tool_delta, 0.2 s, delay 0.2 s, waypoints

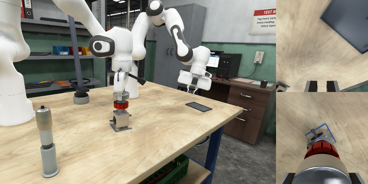R -65 222 709, 0 100 1, -5 1 -100, 74. L 351 271 990, -24 95 -20, 93 17 -31, 14. Camera 389, 1 28 96, 100 -5 0

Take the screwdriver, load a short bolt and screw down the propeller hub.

R500500500501501501490 L554553518492522546500
